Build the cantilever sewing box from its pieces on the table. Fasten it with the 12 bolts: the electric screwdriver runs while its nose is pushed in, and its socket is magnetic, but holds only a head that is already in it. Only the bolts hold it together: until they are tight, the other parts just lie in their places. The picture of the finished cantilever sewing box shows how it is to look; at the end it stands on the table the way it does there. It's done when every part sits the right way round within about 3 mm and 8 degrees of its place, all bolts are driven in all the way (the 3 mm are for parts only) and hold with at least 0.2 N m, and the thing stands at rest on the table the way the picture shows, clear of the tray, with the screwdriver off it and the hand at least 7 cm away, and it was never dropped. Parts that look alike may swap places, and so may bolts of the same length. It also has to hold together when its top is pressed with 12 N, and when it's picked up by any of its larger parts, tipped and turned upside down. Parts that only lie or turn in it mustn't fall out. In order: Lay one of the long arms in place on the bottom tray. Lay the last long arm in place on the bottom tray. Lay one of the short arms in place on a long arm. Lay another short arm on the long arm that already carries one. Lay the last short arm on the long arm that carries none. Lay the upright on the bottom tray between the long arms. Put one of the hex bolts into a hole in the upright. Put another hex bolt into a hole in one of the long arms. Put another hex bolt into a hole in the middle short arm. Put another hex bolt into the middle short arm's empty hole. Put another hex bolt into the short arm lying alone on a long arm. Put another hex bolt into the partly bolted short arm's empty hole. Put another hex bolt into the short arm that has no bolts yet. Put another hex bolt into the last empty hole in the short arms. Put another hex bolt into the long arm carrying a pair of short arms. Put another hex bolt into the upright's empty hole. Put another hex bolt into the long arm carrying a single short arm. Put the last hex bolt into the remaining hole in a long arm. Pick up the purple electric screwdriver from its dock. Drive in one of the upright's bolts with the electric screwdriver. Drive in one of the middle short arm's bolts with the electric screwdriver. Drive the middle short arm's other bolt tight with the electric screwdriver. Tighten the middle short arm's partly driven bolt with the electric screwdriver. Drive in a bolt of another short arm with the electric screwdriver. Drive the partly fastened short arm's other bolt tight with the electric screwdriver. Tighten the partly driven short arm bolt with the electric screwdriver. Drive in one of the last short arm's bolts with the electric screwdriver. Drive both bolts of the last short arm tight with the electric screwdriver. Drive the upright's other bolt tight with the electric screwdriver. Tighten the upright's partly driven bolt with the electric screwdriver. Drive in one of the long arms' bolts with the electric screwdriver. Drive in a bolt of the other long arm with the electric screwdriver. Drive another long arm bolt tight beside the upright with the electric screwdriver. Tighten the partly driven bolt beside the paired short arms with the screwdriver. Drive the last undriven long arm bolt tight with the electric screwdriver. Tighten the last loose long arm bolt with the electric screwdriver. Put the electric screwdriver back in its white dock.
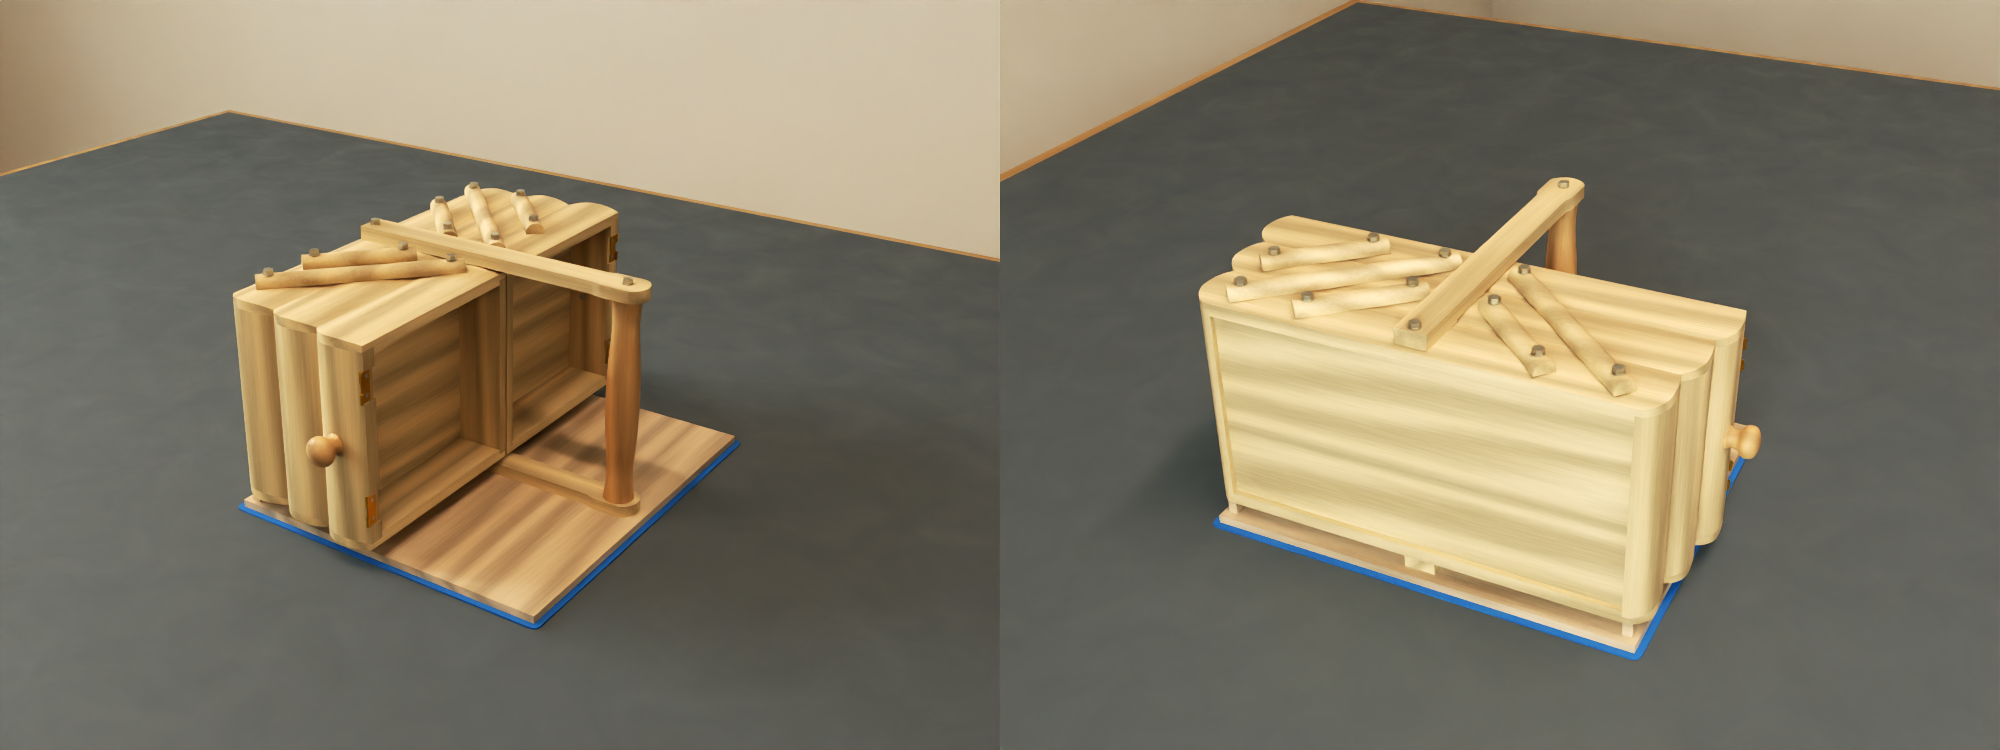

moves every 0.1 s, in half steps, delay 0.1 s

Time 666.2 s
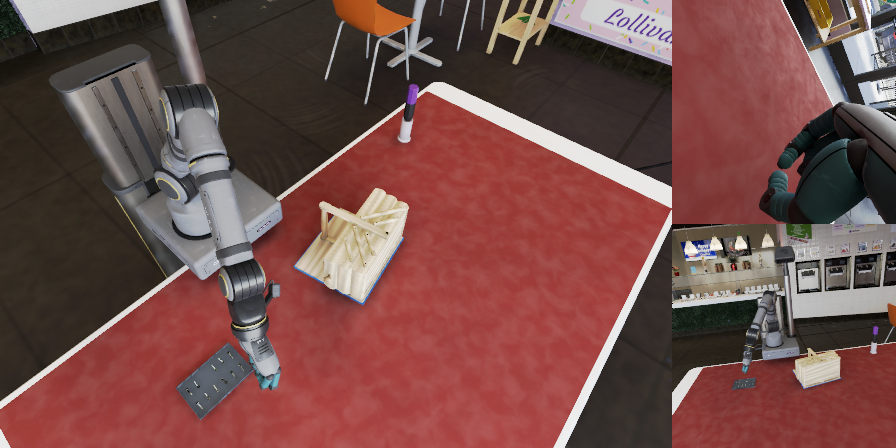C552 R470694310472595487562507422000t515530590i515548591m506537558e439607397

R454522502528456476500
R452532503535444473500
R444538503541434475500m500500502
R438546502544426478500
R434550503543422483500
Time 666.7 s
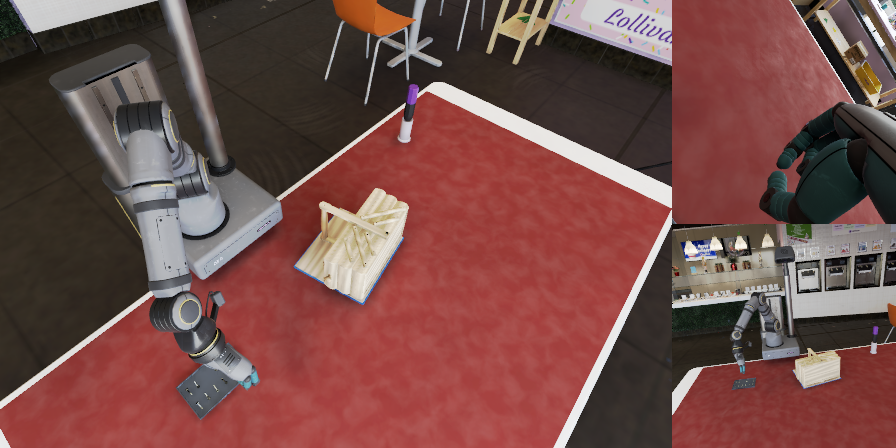C552 R460700311492600504588509453000t515530591i515548592m506537560e425609384

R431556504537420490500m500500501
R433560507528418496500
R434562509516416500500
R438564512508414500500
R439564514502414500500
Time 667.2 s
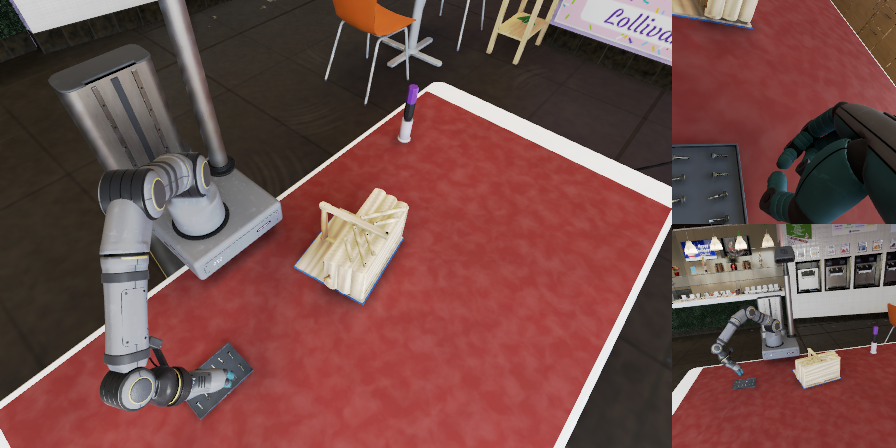C552 R445712313489596524598508516000t515530591i515548592m506537562e420628363

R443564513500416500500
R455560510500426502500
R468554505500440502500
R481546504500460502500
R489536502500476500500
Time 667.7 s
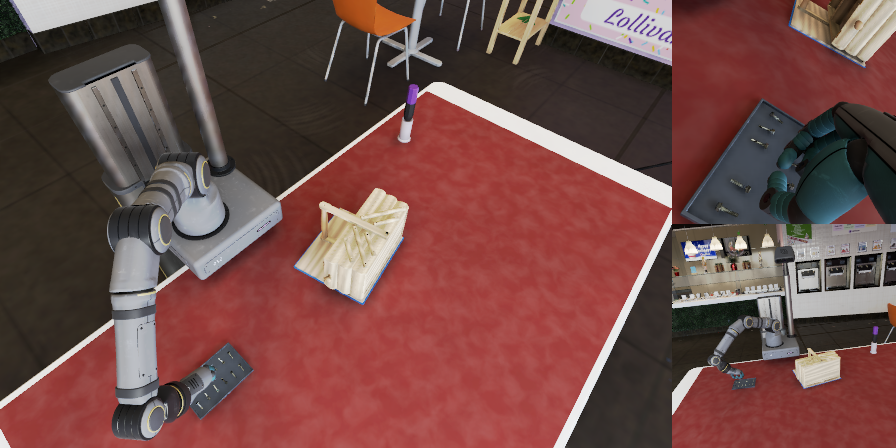C552 R433726315477596514571507570000t515530591i515548592m506537562e421641355

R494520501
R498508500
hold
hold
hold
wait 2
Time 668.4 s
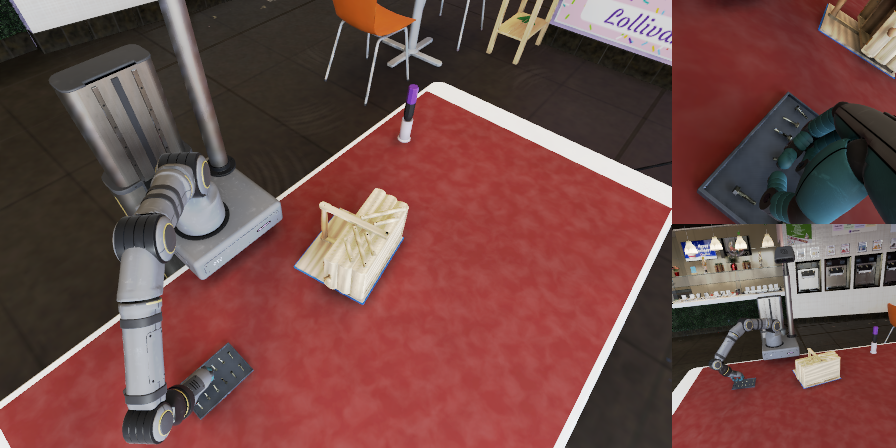C552 R431731315475596512564507577000t515530591i515548592m506537562e422645354

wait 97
R507494506502500499500
R515488514505502497500
R527488527508504494500
R534494537511506490500
R534504537511506490500
R528512529510506492500
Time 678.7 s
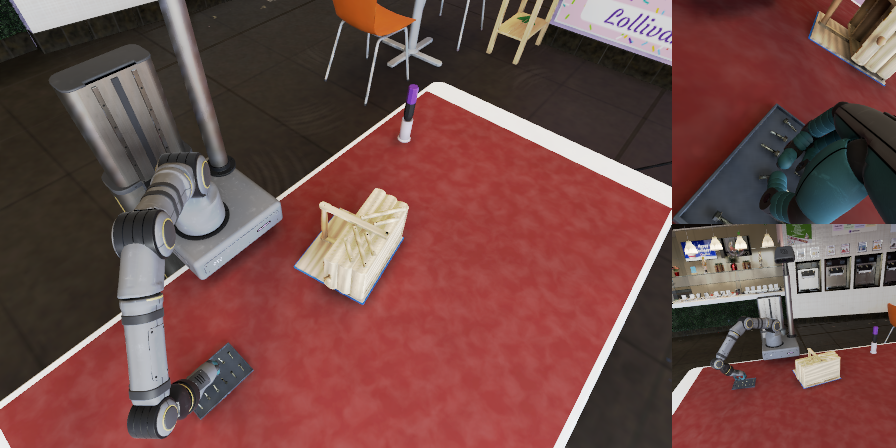C552 R435729320479596516565502576000t515530591i515548592m506537562e422642355

R518512519508504494500
hold
R503502503
hold
hold
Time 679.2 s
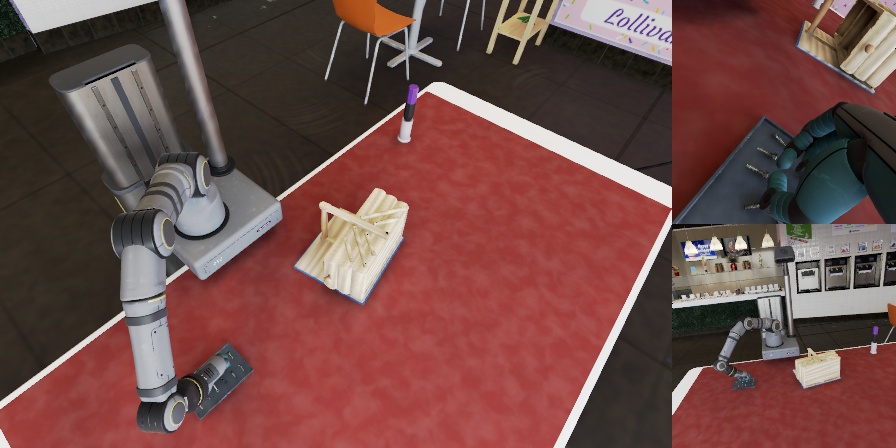C552 R439731324484596522567495574000t515530591i515548592m506537562e422643355

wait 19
R498500501
R494506509498496500500
R490512514498492500500
R490518514498492500500
R493522511500494500500
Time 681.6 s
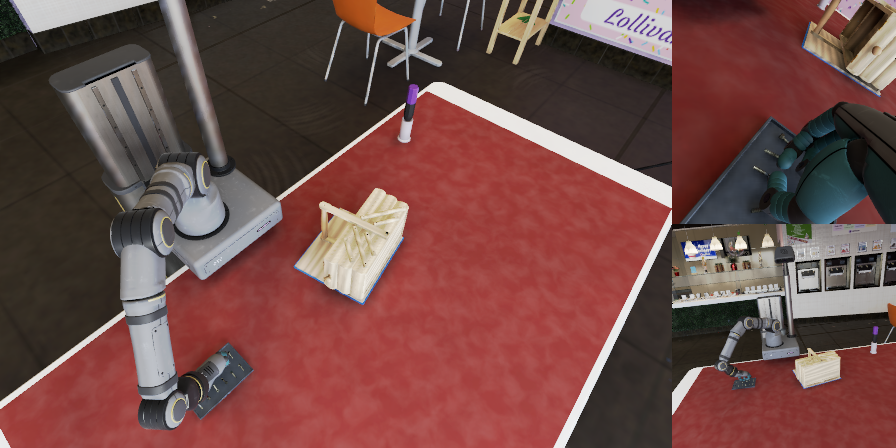C552 R438733326483596520565495576000t515530591i515548592m506537562e421642355

hold
R500508502
hold
R500500500
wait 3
R500500500
R500502500
hold
hold
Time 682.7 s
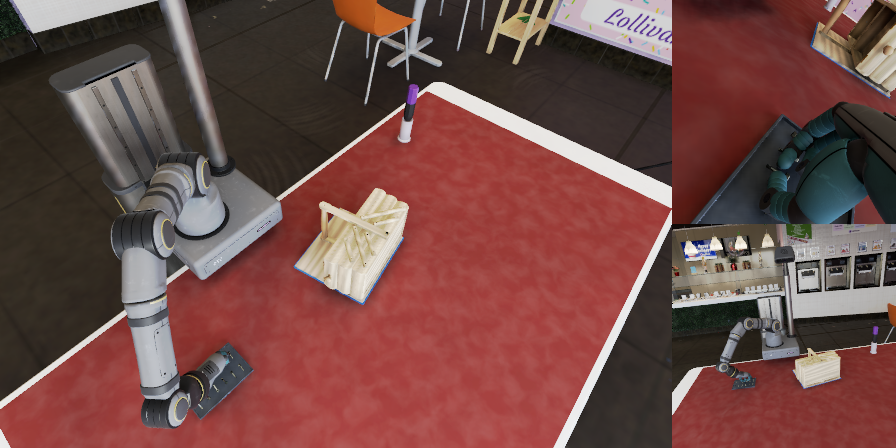C552 R437735326483596520564495577000t515530591i515548592m506537562e421643355

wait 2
R500502500t500500499
Rt500502500i500498500
Rt500505500i500495500
hold
Rt500504500i501496500
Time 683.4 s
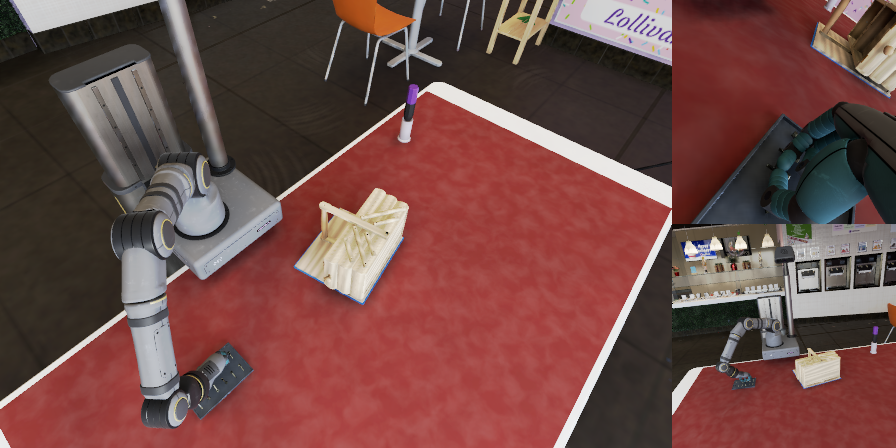C552 R437736326483596520564495577000t515533591i516545592m506537562e421643355

Rt500500499i500499499
Rt500500499i500498498m500500499
Rm500500498
Rm500500497
hold
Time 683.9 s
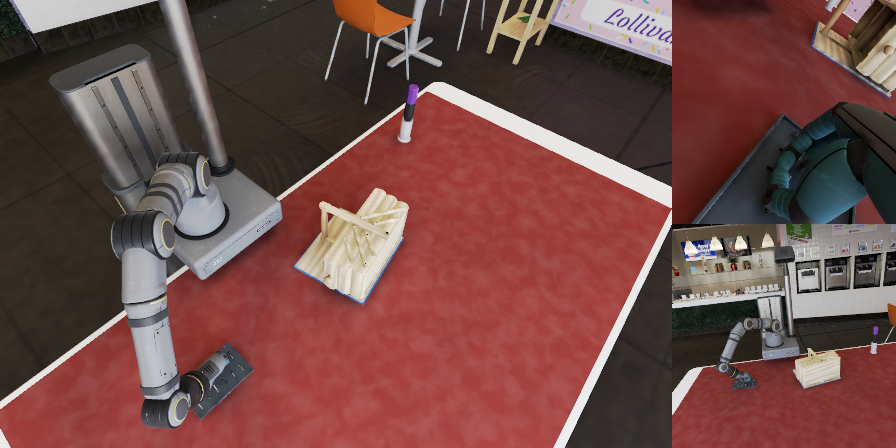C552 R437736326483596520564495577000t515533590i516544591m506537560e421643355

R500502498i500499500m500500498
hold
hold
hold
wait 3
Re472506497
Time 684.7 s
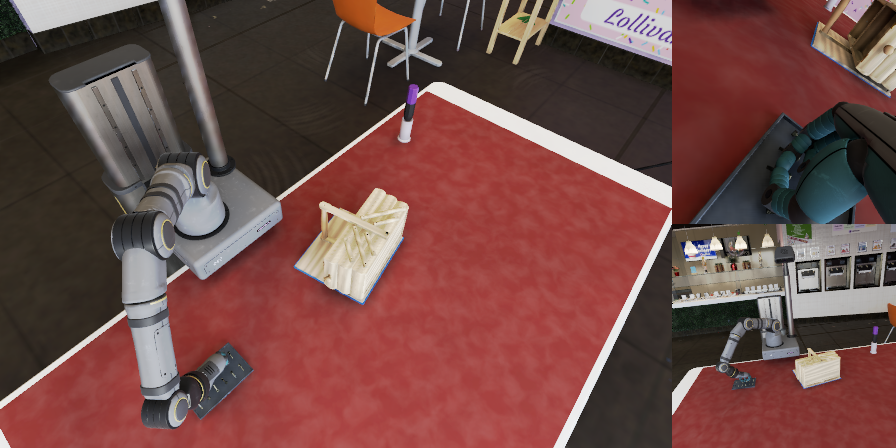C552 R437736326483596520564495577000t515533590i516544591m506537558e421643355

R500500500
R500490500
R500478500
R500472500t500502499
R500472500
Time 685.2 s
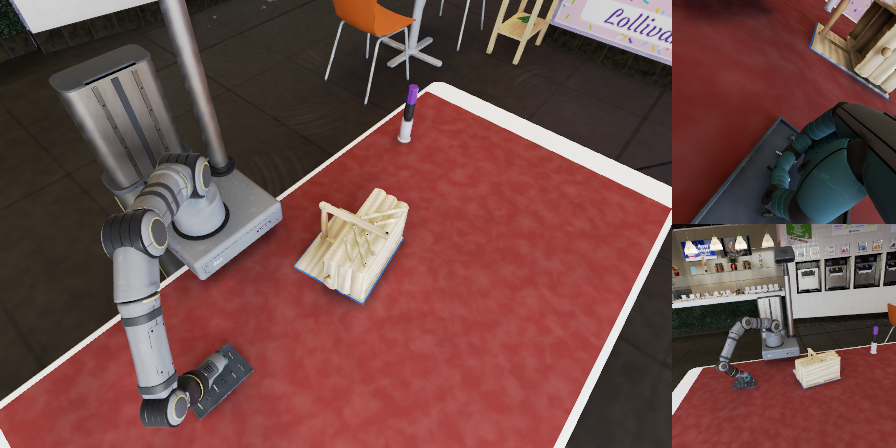C552 R437734326483596520564495577000t515533590i516544592m506537558e418643355

R500482500
R500490500
hold
hold
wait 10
Rt500501500
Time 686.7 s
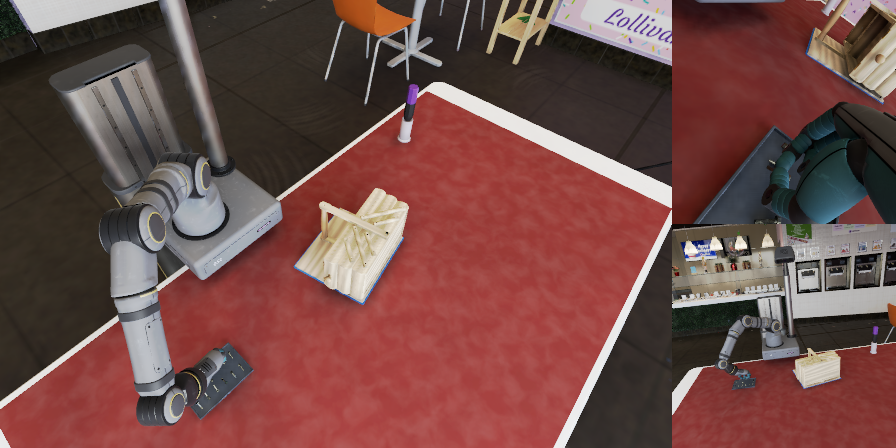C552 R437730326483596520564495577000t515533590i516544592m506537558e418640356

hold
Ri500498499
hold
hold
Rt500502499
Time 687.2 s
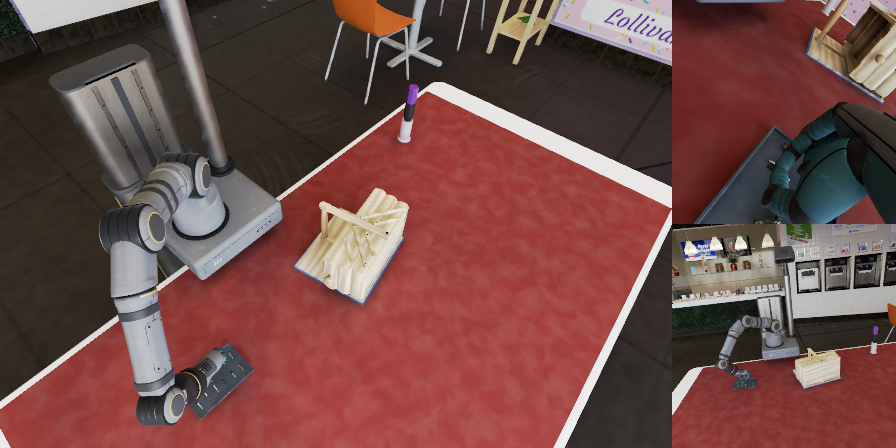C552 R437730326483596520564495577000t515533590i516544592m506537558e418640356

hold
hold
hold
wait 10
Rt501502499
hold
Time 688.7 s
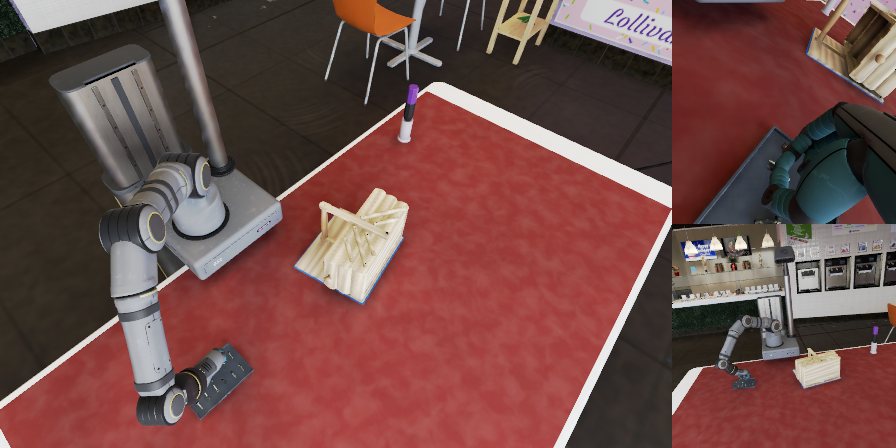C552 R437730326483596520564495577000t515533590i516544592m506537558e418640356

hold
hold
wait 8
Rt500502499
hold
hold
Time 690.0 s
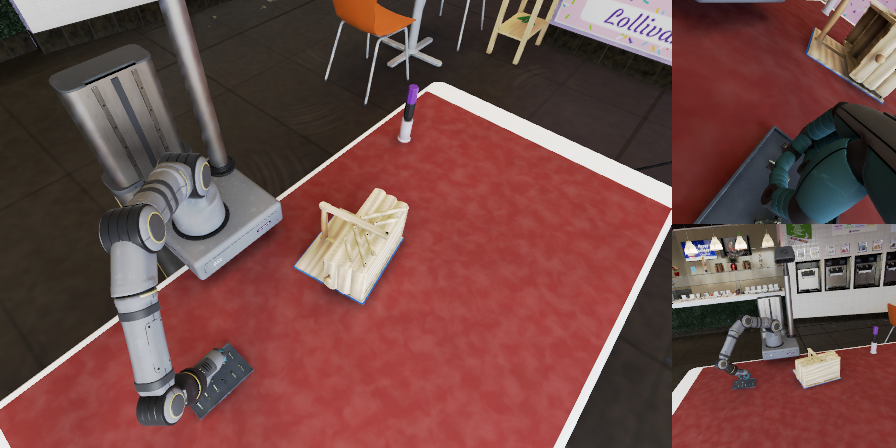C552 R437730326483596520564495577000t515533590i516544592m506537558e418640356

hold
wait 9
B500504500
B500514500
B500527500
R503498503 B500540501
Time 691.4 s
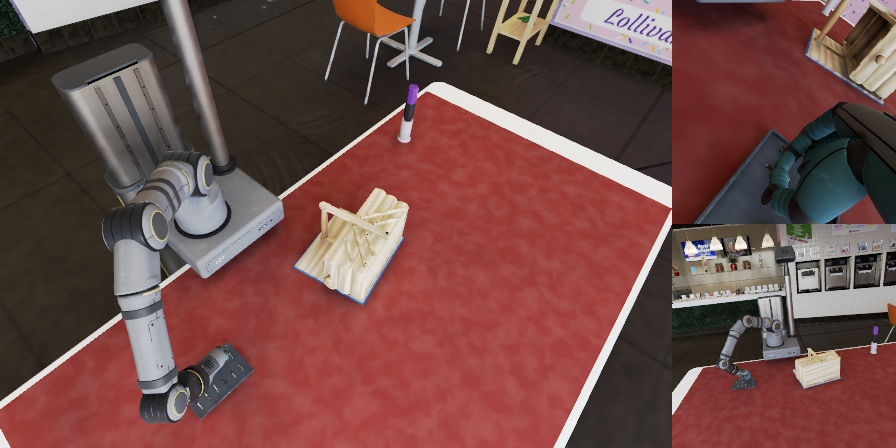C552 R439731329483596520564495577000t515533590i516544592m506537558e419640357

B501551501
B501559501
B501564500
B500565500
B500563501
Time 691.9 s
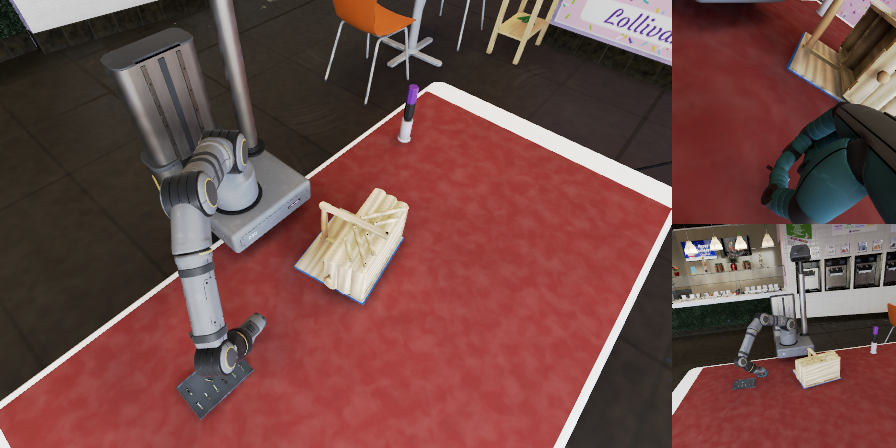C552 R459730350483596520564495577000t515533590i516544592m506537558e437640377

B500557501
B501549501
B501538500
B500525500
hold
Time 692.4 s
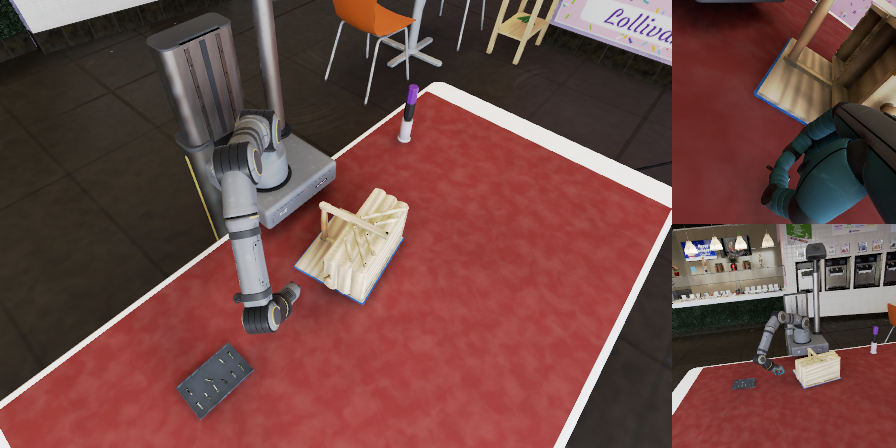C552 R477730369483596520564496577000t515533590i516544592m506537558e456640397

hold
hold
hold
hold
hold
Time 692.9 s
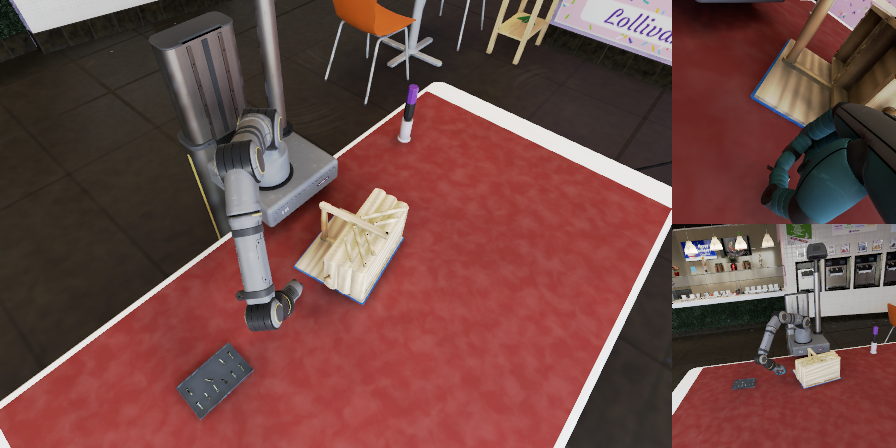C552 R478730370483596520564495577000t515533590i516544592m506537558e458640399

hold
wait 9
R500492500
R502474500500502500500
R504450501500508500500
R510424502500522500500
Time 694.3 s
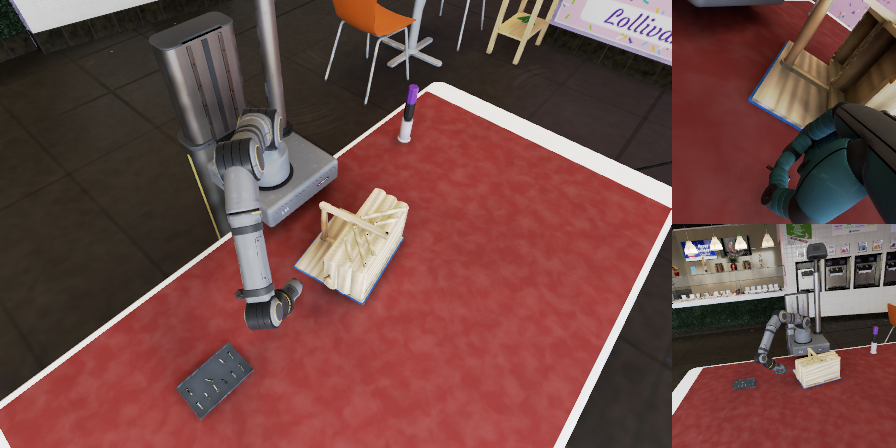C552 R478728370483597520564495577000t515533590i516544592m506537558e458639400

R514410501500538500500
R522408501500552500500
R527414500502560500500
R530424503502564499500
R530432503500566498500
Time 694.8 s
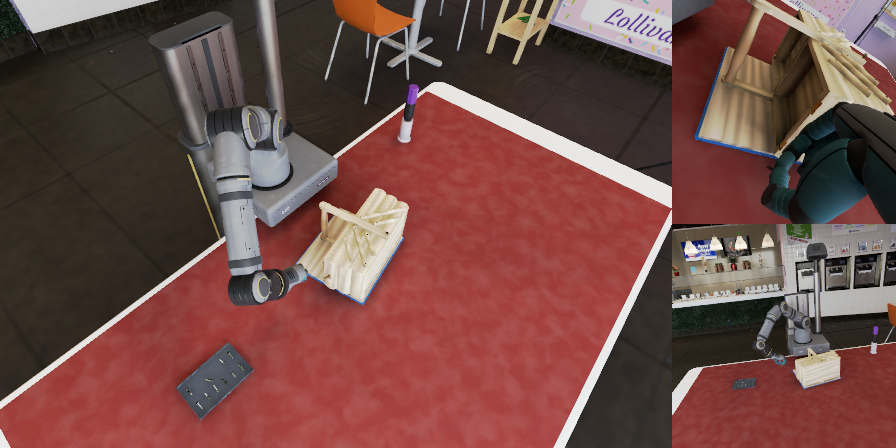C552 R482709370490597524586496550000t515533590i516544592m506537558e455626408

R532442505500566498500
R532448505500566500500
R534454504498566500500
R534460504496564499500
R532466505490560500500
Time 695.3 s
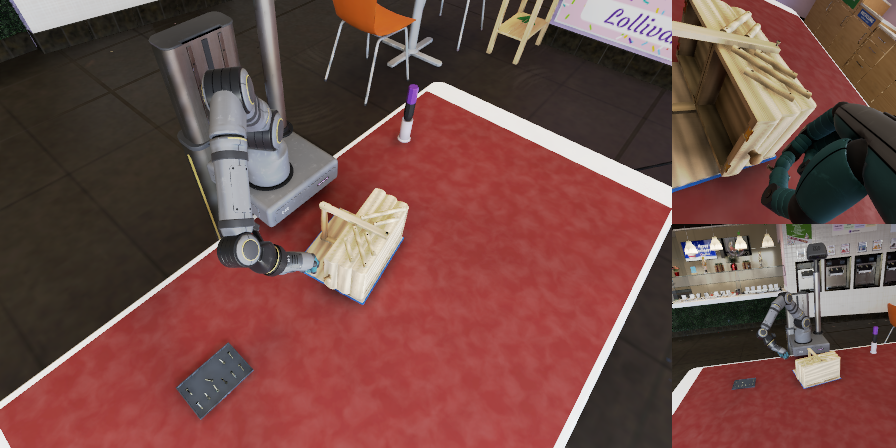C552 R490696371504597525600496501000t515533590i516544592m506537558e454613421

R529470507487556503500
R529474507485550505500
R527478506486544505500
R526482504486540505500
R522484503488536505500
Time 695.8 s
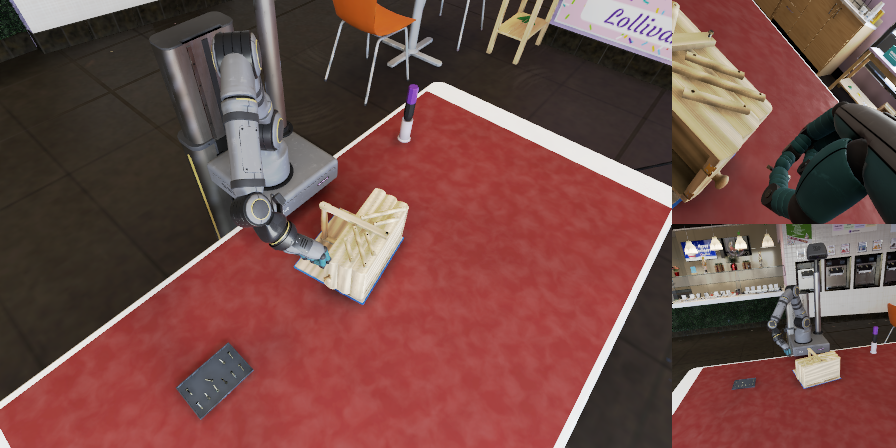C552 R497690373509599512592496461000t515533590i516544592m506537558e457604438

R522488503488532505500
R520488503490528506500
R516490502492524506500
R514492503492520506500
R512494501492520506500
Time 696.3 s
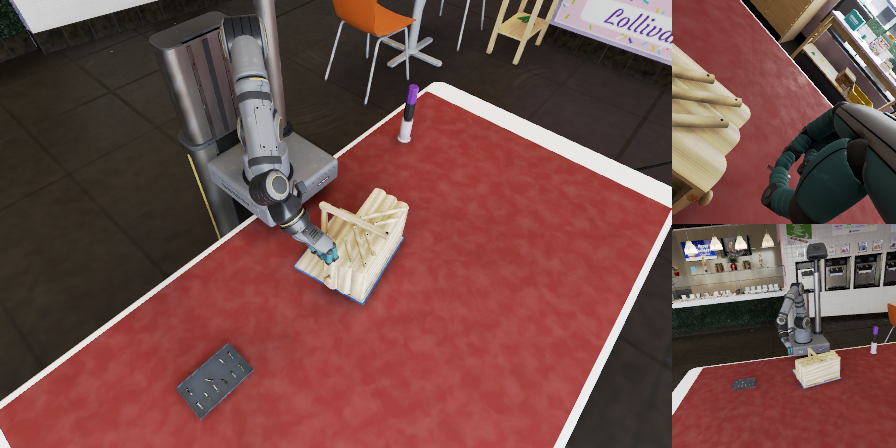C552 R501688373506600502581496441000t515534590i516544592m506537558e460601449

R514494501492518506500
R514494501494518507500
R514494501494518507500
R512494501494516507500
R512496501495514505500
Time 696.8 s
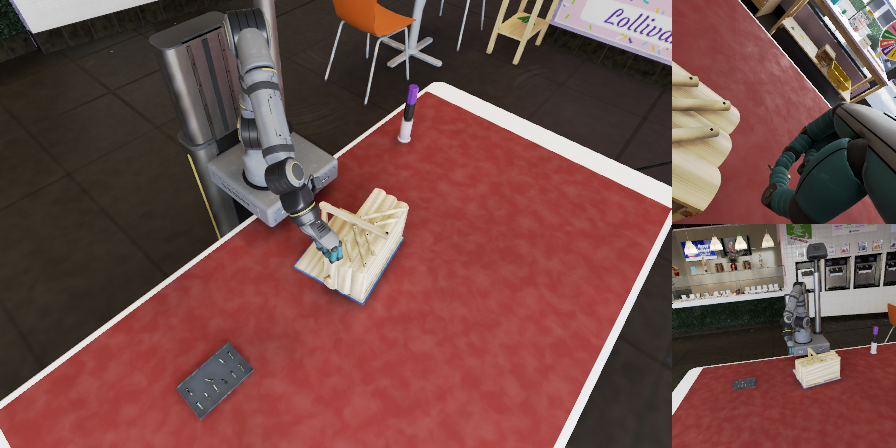C552 R504686373501600496571497430000t515534590i516544592m506537558e461601455

R510496500495512505500
R510496502495512505500
R508496502497512505500
R508498502497514505500
R508498500496514507500
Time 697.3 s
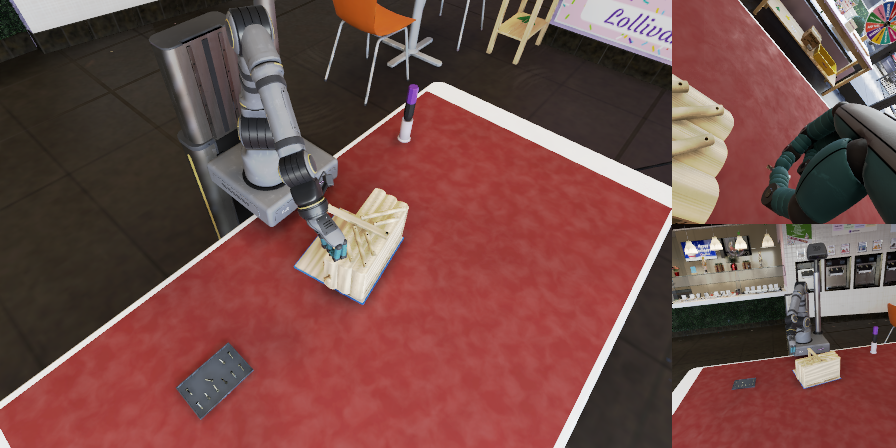C552 R506686374496600493564497423000t515534590i516544592m506537558e461601458

R510498500494512507500
R510496500497512505500
R510496500497512505500
R509498498497512505500t500501500
R508498500497512505500
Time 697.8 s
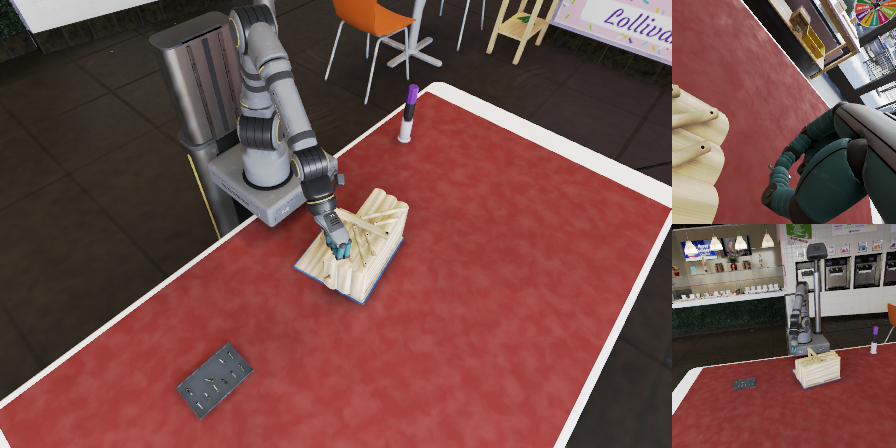C552 R508685374491599490556497417000t515534590i516544592m506537558e463601459

R510498500497512505500
R510498502497512505500
R510498500496512507500
R510498500496512507500
R510498500498512508500
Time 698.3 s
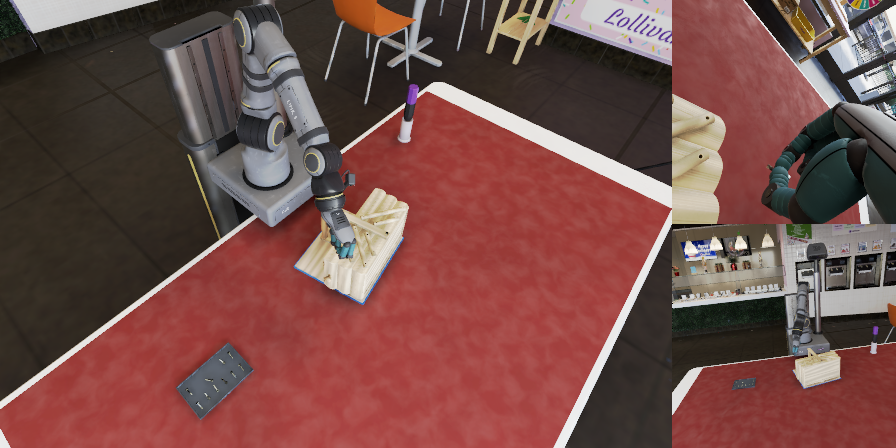C552 R510684374485598489549497413000t515534590i516544592m506537558e466601460

R510500500498512508500
R510500500498512508500
R510502500498514510500
R512502501498514510500
R513498497496514509500e457506428
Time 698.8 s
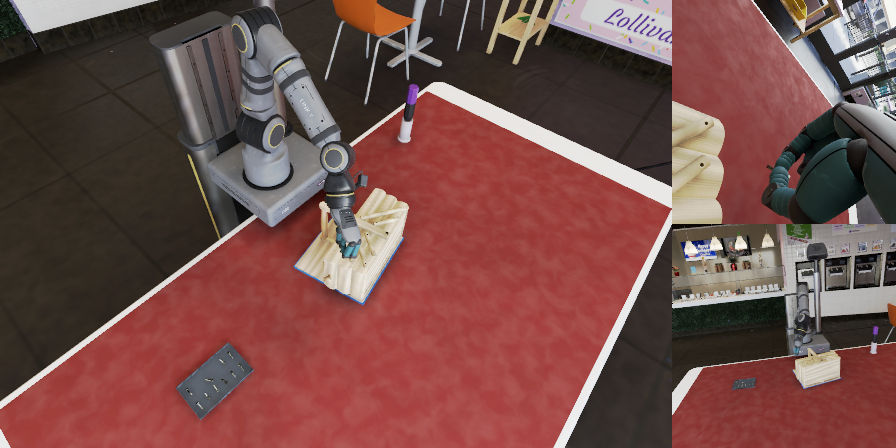C552 R512685375477597489540499408000t515534590i516544592m506537558e465601456

R515494495494514509500
R515498497494516509500
R516500500495518511500t500501499
R516502502496520516500
R518502500498520518500
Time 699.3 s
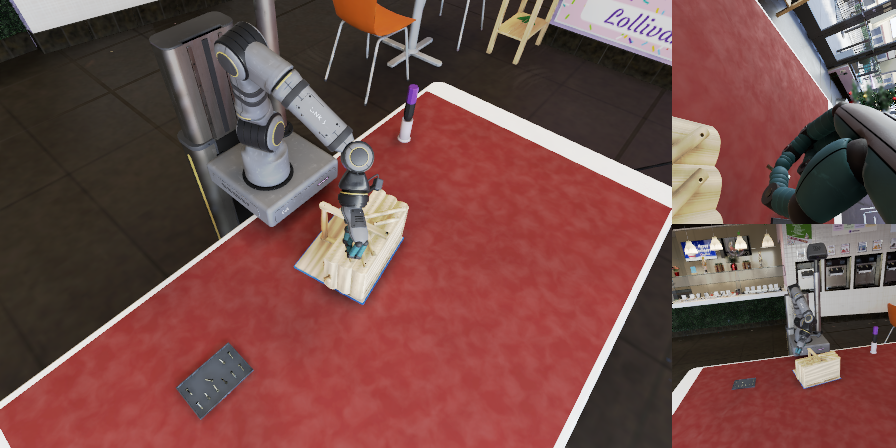C552 R515684375469594488528498404000t515534590i516544592m506537558e459603441

R520504501497520522500
R524506502496520524500
R530512503497516530500
R534520504496510536500
R532528503497504538500
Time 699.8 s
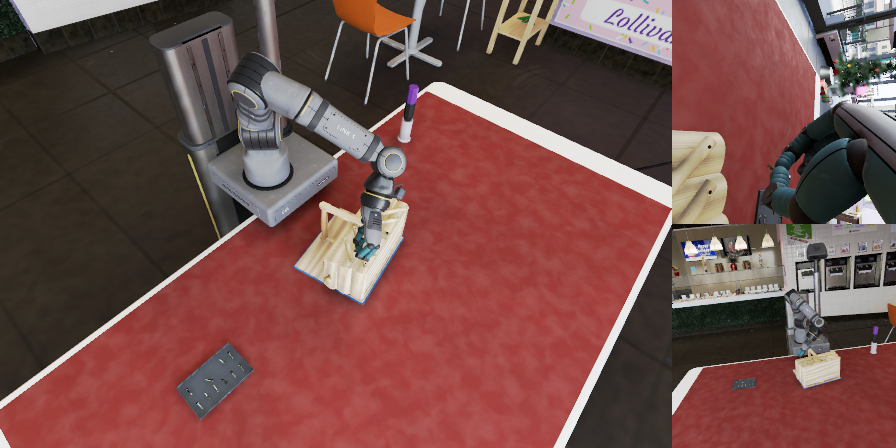C552 R520685375450586492514499401000t515534590i516543591m506537558e467611426

R526534504496500534500
R516530502496500524500
R508520502
hold
hold
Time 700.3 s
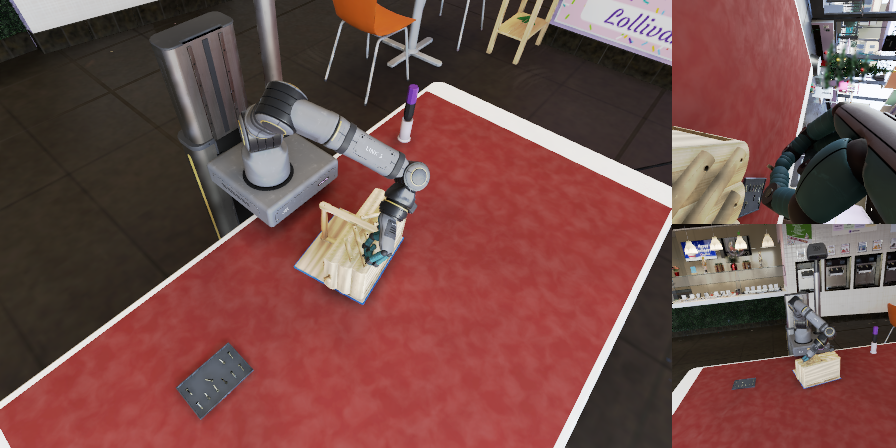C552 R524691376434574491513499401000t515534590i516543591m506537558e479620418

hold
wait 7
R500500498501500506500
R502502499500500516500
R504504499498500526500
R504506499497498530500
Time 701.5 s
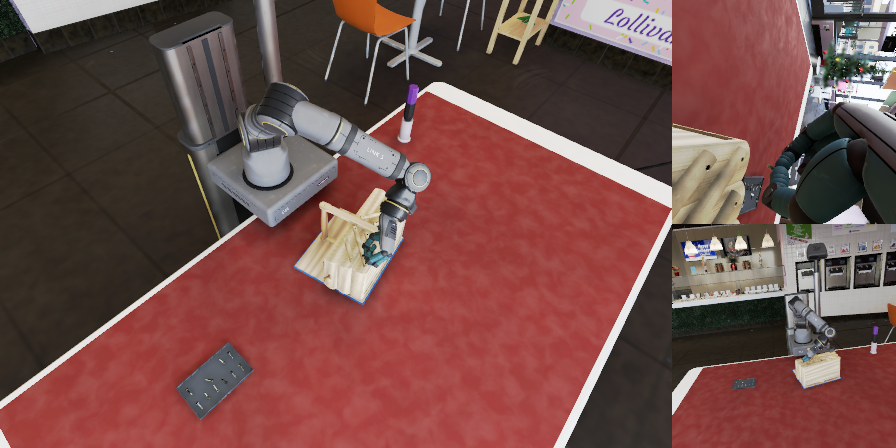C552 R524691376431572491513500401000t515534590i516543591m506537558e481621418

R502508499497500532500
R502506500497500532500
R504506501495500532500e547524511
R504506501495498532500e547520519
R504508499495498530500e548520522
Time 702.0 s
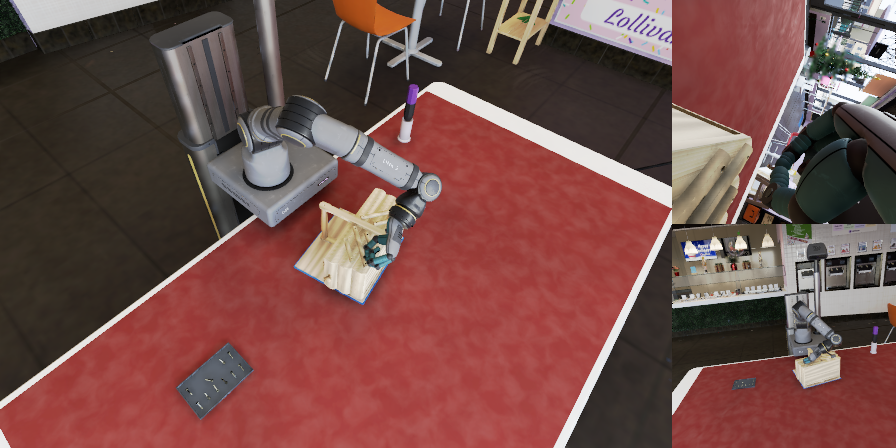C552 R524692376416553489513500401000t515534590i516543591m506537558e490628417

R502510499497500530500e544524521
R500514498497500522500
R500518500499500514500e526516512
R498516500
hold
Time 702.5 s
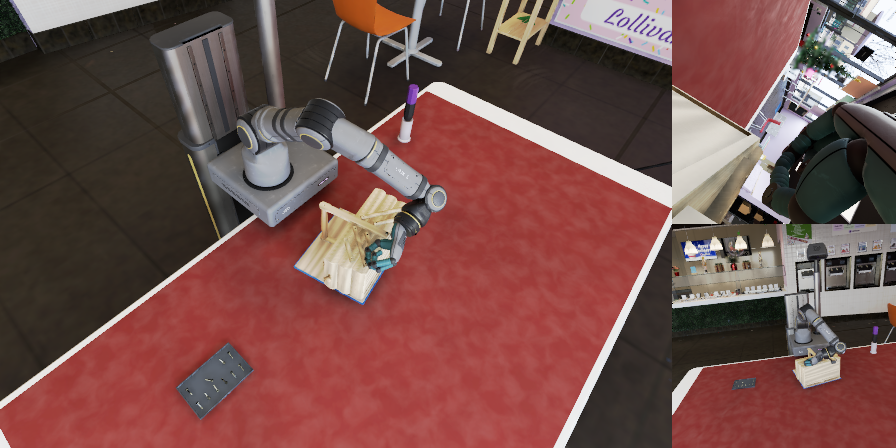C552 R524694376407535488513500401000t515534590i516543591m506537558e499632421

hold
hold
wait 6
R500500500
R502500500e506496510
hold
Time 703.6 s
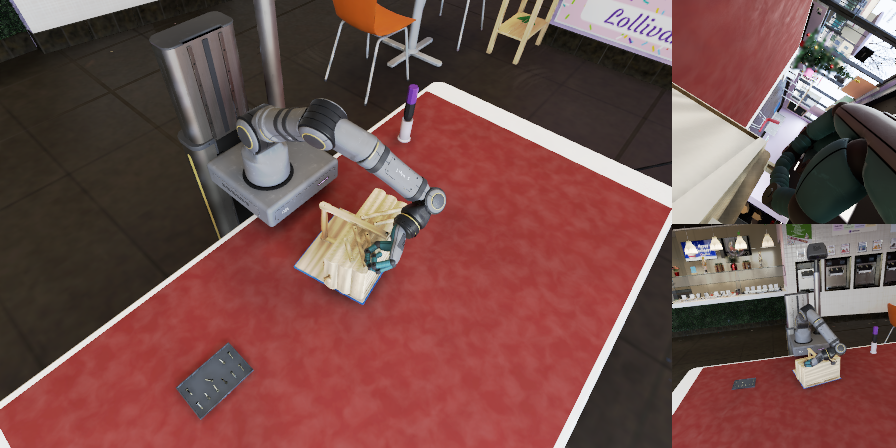C552 R524695376407534488513500401000t515534590i516543591m506537558e500633422

Rt500501500
hold
hold
hold
hold
